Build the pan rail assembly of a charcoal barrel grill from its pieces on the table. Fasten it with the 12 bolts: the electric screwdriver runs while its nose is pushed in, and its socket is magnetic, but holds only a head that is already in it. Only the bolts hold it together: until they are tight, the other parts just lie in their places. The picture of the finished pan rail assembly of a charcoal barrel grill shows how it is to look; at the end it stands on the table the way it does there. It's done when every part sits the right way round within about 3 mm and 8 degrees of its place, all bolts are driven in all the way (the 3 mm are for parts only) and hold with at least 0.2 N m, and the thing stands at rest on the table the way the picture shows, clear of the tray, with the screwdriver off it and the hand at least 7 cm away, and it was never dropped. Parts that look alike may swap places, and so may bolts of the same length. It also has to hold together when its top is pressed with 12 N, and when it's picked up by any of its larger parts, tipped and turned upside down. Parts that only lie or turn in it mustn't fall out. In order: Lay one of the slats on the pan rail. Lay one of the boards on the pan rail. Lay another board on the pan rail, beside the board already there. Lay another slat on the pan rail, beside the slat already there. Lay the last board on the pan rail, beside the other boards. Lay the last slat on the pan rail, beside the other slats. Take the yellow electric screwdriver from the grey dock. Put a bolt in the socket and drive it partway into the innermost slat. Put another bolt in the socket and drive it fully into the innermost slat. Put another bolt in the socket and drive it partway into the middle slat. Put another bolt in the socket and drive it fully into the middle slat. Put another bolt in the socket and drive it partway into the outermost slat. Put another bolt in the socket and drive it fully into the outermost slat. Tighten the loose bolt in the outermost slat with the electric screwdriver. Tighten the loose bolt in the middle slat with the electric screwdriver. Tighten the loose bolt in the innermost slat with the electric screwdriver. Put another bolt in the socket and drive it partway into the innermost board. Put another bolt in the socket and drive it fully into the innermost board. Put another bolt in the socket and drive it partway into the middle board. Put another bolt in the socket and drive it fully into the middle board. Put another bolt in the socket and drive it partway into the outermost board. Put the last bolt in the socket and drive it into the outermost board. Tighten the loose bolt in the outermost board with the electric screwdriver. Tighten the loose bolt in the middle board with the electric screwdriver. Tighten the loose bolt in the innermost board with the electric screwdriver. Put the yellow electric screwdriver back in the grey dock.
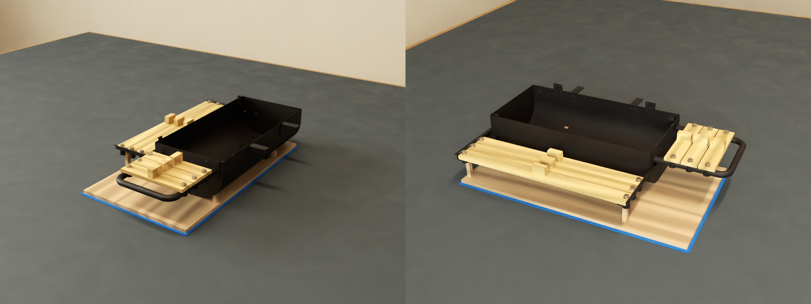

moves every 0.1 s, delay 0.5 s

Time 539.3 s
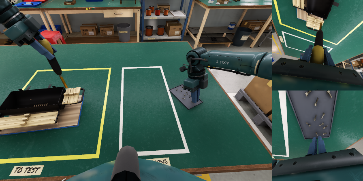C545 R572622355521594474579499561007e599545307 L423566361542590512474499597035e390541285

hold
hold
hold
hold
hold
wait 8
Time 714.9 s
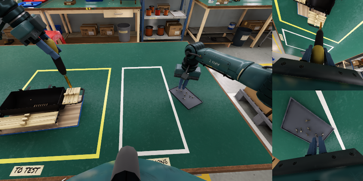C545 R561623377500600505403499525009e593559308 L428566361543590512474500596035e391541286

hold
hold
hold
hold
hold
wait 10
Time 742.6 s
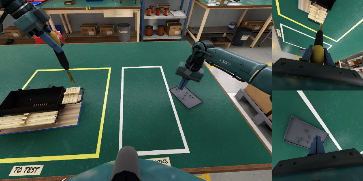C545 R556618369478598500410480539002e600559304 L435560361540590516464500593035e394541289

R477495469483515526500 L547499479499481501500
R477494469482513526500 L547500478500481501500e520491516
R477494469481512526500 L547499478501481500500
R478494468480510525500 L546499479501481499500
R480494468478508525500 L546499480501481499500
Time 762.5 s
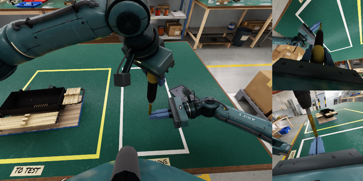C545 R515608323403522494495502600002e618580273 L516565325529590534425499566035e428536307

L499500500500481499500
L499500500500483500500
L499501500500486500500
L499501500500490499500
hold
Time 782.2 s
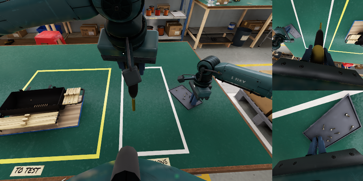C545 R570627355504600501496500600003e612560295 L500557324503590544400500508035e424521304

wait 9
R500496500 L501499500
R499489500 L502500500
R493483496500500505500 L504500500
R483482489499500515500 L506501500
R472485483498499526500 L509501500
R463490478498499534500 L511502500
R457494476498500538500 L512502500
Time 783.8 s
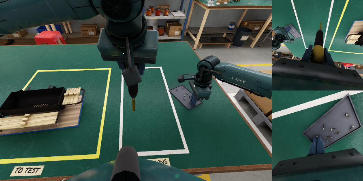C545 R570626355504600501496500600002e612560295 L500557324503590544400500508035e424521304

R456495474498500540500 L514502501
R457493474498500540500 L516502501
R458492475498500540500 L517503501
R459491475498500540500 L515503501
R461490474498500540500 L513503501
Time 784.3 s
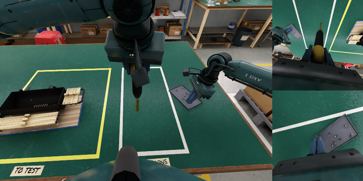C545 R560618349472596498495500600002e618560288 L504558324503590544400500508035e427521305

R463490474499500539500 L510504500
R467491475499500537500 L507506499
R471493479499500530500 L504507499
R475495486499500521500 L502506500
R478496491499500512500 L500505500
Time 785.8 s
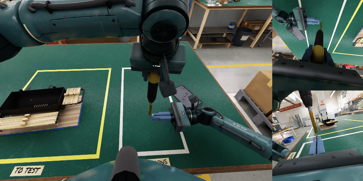C545 R518609323400498494494502600002e613590268 L515565325503590544400500508035e438524307

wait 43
R498500500
R496499500
R495499499
R494499499
R495498499e500498503
R496497499
R499497500
R500498499
R500497500
R500497499
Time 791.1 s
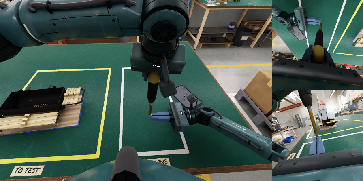C545 R516609323400498494494502600002e612591268 L515565325503590544400500508035e438524307

R500500500 L500499500
hold
hold
hold
hold
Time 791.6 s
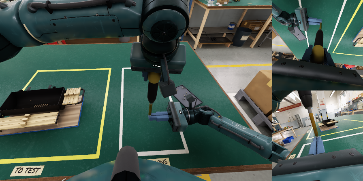C545 R515608323400498494494502600002e613590269 L515564325504590544400500508035e438524307

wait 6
R499499500
R498499500
R497498500
R497498499501500500500
R498499499501500498500
R500499500501500495500
R501499501500500492500
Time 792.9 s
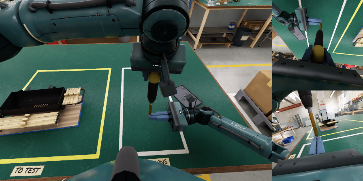C545 R515608323400498494494502600002e613590269 L515564325503590544400500508035e438524307

R501499500500500491500
R501499500501500491500
R502499500501500491500
R502499500500500491500
R502499500500500493500
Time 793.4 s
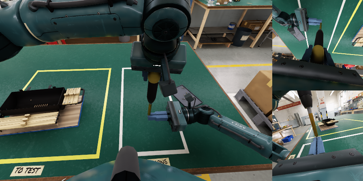C545 R514608323400502494494501600002e614589269 L515564325502590543400499508035e438524307

hold
hold
hold
hold
hold
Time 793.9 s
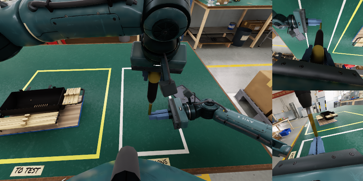C545 R515608323402519495495501600002e618582272 L515564325503590543400499508035e438524307

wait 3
L500500500500502500500
L501500499500506500500
L501500499500511500500
L501500499500516499500
L501500499500519499500
L502500499500519500500
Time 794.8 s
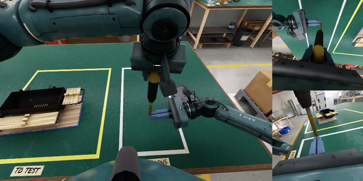C545 R515608323403522494495501600002e618581273 L515564325503590544400499508035e438524307

L502500499500519500500
L502500499500519500500
L501500499500519500500
L502500499500519500500
L501500499500519500500
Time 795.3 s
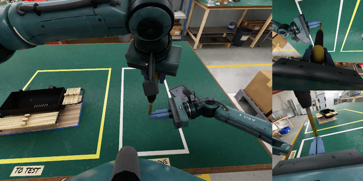C545 R515608323403522494495501600001e618581273 L515564325514590542406500533035e434526307

L501500498500519500500
L501500498499519500500
L502500498499519500500e493505499
R500500500 L502500498499519500500
L501500498500519500500
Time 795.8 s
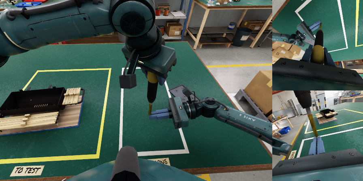C545 R515608323403522494495501600002e618581273 L516564325527590535422499563035e428530306

L501500498500519499500
L501500499499519499500
L501499499499518500500
L501499499500516500500
L500499499500512499500
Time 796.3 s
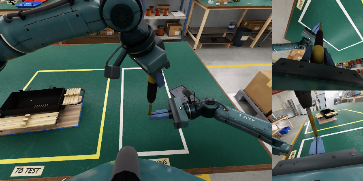C545 R515608323402521494494501600002e618581273 L516565324537590523448499586035e424533306

hold
hold
hold
hold
hold
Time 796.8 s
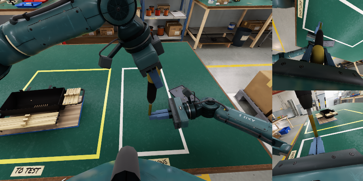C545 R515608323402521494495501600001e618581272 L517565324543590510478500597035e424537306

hold
hold
hold
hold
hold
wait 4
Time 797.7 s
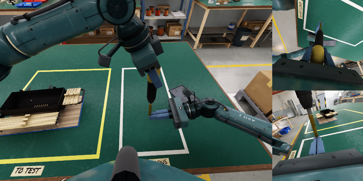C545 R515608323402521494495501600001e618581272 L517565324543590509480500598035e424538306

hold
R500500500500500500514
R500500500500500500509
hold
hold
L500499499
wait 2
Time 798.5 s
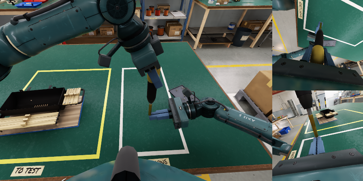C545 R515608323402521494495501600006e618581272 L517565324543590509480500598035e424538306

R505500500 L500495500
R512500500500500499500 L499490500
R520501505494502495500 L492488502
R524502512484506490500 L482491505
R525504517475509486500 L471494508
R523505518471511483500 L465497509500499500500
R522505519469513482500 L462499510e470501487
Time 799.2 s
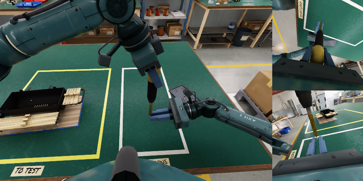C545 R517608323402521494495501600011e618581272 L517564324544590509480500598035e424538306

R521504519469514481500e502478516 L461499511
R522505518470516481500 L461499512500499500500e473502485
R523506518471518481500e500486514 L461500512
R523502520473521481500 L461497512501499500500e475500484
R522505518473522481500e497489515 L459501511500499501500
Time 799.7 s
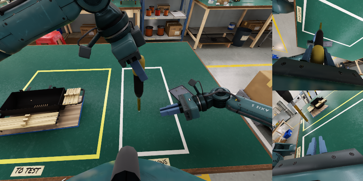C545 R528610331409541496512536593011e623572274 L504561327544590509479500598035e416538303

R522501519476524481500 L460498512e477500483
R523505517476525481500 L460501511500499500500
R524500519479527481500 L460497512500498500500
R524503518480528480500 L460500510
R524502520482529481500 L462500511500499500500
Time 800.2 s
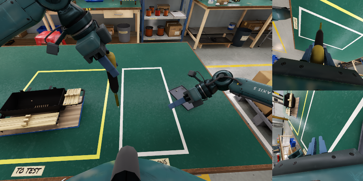C545 R539614341426567494554565554011e622563282 L484562333544589510478500598035e401542295

R524502520484530481500 L462500511
R525502519487531481500 L461500512500499500500
R525502518489532480500 L461500512
R524502517490532481500 L463499512500498500500
R523502517491531482500 L465499511
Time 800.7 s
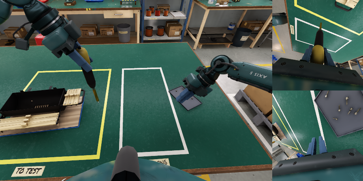C545 R552615351450586492587550496011e619555290 L463562338543590511476500597035e391542286

R519506515493526485500 L473503508
R513513511496518489500 L483510505
R507518506498510493500 L492513502
R503519502 L497512500
R501513500 L500507499
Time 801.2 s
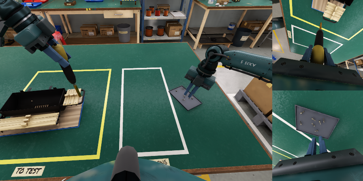C545 R565617360478597492579513440011e612550297 L443562344543589512474500597035e386543280

R500506499 L500503500
L500500500
hold
hold
hold
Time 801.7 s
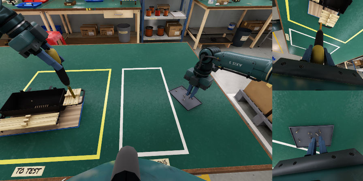C545 R570624364490599490564499423011e606551302 L437567346543589512474500597035e384545277

R500500500
hold
hold
hold
hold
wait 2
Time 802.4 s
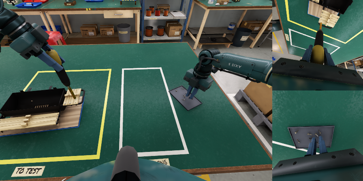C545 R570625364490599491564499423011e606551302 L437568346543589512474500597035e384546277

hold
hold
hold
hold
hold
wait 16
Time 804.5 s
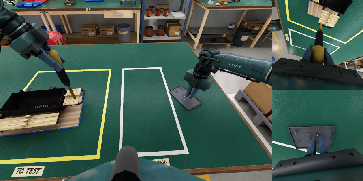C545 R570625364490599491564499423011e606551302 L437568346543589512474500597035e384546277

hold
hold
hold
hold
hold
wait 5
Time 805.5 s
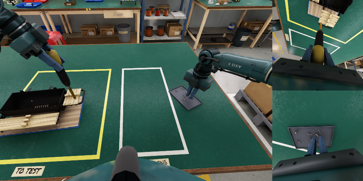C545 R570625364490599491564499423011e606551302 L437568346543589512474500597035e384546277

hold
hold
hold
hold
hold
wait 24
